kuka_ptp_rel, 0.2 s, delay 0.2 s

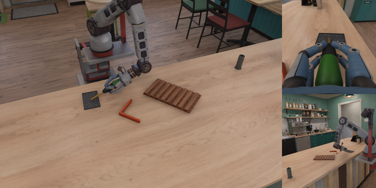R joints -20 47 122 -65 69 -101, 721 -73 66, -1 -90 -43, -100 1 0, 9, tips 20 -11 146, 18 14 146, -18 13 145, -18 -12 146. Torso joints 355. Base. Camera 1757 -284 928, -70 28 -66, 38 93 0

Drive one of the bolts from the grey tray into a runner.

PTP_REL {A1 0.22, A2 0.15, A3 0.04, A4 -0.27, A5 -0.11, A6 0.17}
GRIP(0.0)
